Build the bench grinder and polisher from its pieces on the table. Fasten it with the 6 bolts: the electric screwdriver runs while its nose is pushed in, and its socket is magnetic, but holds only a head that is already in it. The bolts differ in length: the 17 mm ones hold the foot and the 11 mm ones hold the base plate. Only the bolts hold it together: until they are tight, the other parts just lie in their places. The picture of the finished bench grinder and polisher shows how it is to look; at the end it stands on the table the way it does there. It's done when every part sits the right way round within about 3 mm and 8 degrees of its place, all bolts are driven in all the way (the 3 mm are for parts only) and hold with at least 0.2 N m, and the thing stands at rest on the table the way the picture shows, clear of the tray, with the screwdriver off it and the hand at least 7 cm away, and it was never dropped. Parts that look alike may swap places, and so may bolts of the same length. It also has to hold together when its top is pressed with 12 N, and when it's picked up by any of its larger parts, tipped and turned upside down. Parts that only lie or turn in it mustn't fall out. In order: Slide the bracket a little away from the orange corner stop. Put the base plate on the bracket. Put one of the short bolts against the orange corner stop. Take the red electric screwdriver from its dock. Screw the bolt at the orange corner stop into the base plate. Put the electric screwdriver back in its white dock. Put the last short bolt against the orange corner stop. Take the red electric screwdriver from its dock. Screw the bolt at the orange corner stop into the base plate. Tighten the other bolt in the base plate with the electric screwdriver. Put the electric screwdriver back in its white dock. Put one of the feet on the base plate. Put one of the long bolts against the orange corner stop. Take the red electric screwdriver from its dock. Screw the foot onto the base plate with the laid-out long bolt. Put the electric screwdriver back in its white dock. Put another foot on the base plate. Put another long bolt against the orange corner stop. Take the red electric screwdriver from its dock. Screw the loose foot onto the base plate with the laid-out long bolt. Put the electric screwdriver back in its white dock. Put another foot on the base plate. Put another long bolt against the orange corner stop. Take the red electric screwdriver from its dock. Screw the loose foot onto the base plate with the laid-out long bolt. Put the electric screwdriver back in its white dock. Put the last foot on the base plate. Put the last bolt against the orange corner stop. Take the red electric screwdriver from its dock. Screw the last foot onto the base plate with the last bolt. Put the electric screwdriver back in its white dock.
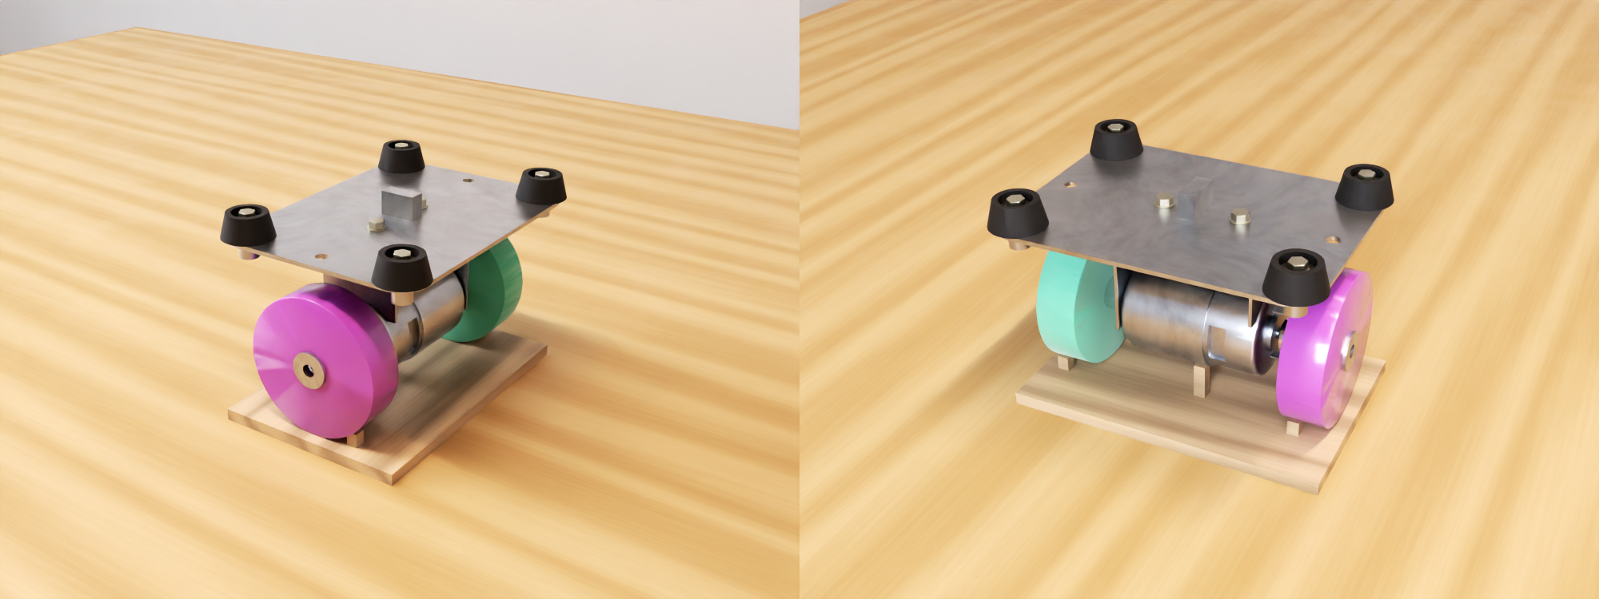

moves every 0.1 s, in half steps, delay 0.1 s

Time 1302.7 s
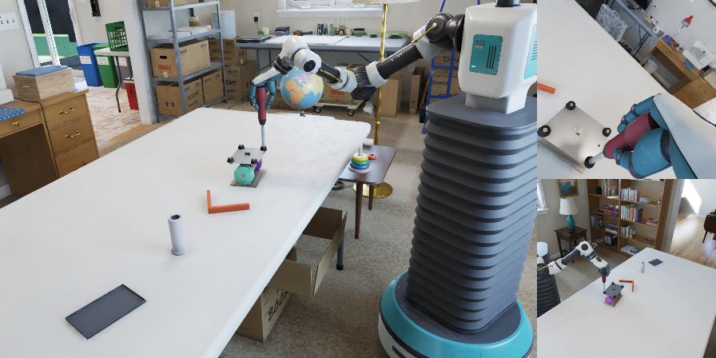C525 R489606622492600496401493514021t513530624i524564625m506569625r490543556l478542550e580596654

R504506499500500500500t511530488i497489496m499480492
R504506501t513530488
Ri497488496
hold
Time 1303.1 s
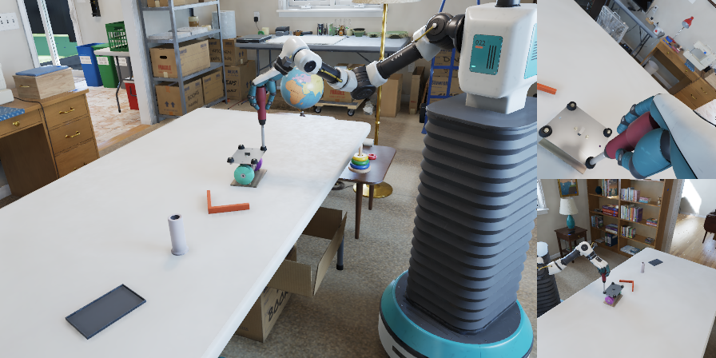C525 R489606622492600496401492514021t513531624i524563625m506570626r490543556l478542550e581596655

hold
R502506498t505530487i497486495m500482492
Rm500484493
hold
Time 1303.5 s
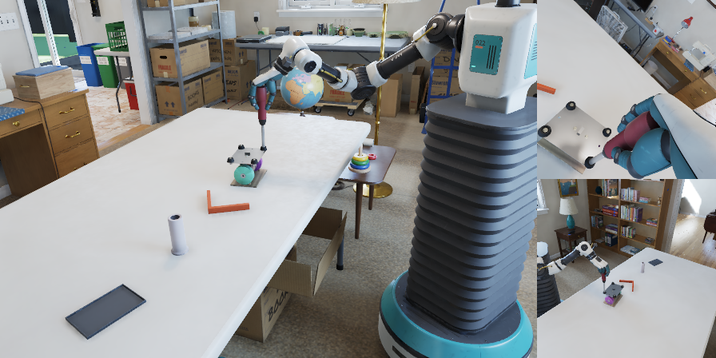C525 R489606622492600496401492514021t518530624i524564625m506567625r490543556l478542550e581596655

Rt501530487
hold
hold
hold
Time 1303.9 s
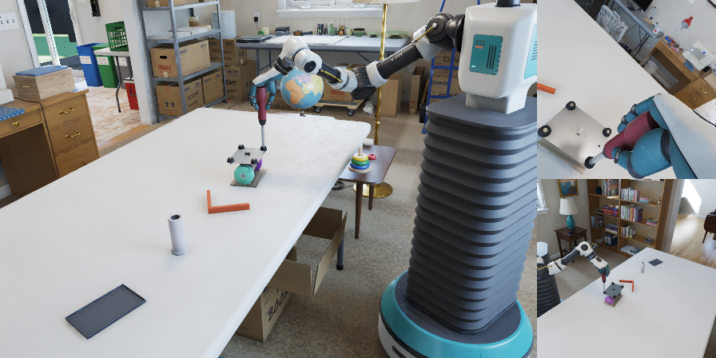C525 R489606622492600496401492514021t518530624i524564625m506567625r490543556l478542550e581596655

Rt500530487
hold
hold
hold
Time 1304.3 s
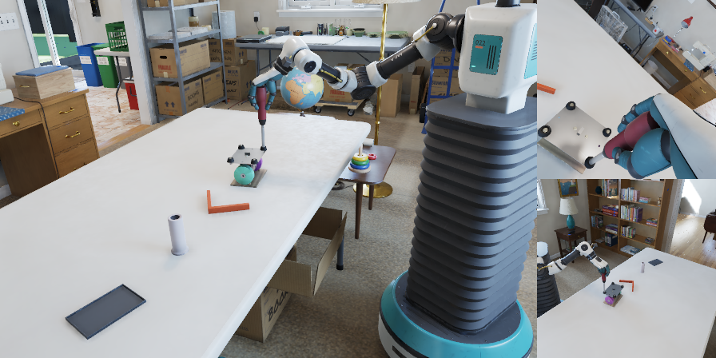C525 R489606622492600496401492514021t517530624i524564625m506568625r490543556l478542550e581596655

hold
hold
hold
Rt500530487
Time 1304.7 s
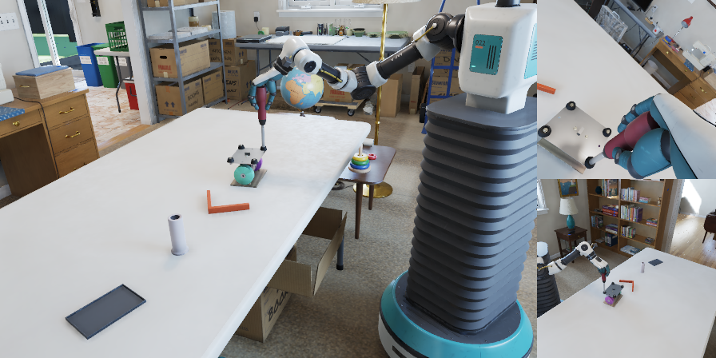C525 R489606622492600496401492514021t517530624i524564625m506568625r490543556l478542550e581596655

hold
hold
hold
hold
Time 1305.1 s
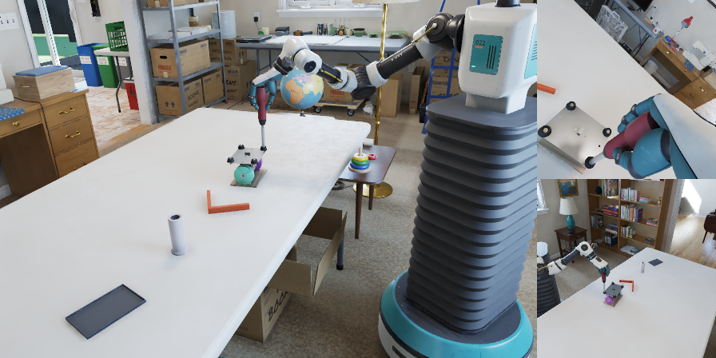C525 R489606622492600496401492514021t516530624i524564625m506568625r490543556l478542550e581596655

hold
hold
Rt500530487
hold
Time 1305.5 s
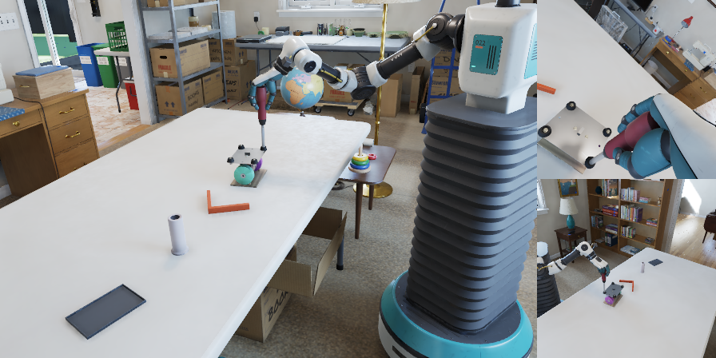C525 R489606622492600496401492514021t516530624i524564625m506568625r490543556l478542550e581596655

hold
Rt500530488
Rm500483493
hold
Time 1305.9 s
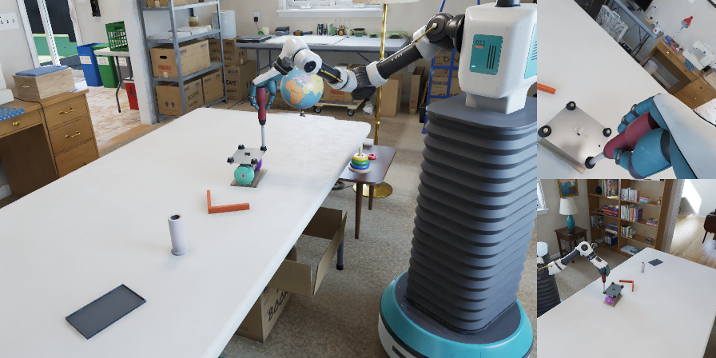C525 R489606622492600496401492514021t515530624i524564625m506568625r490543556l478542550e581596655

hold
hold
hold
hold
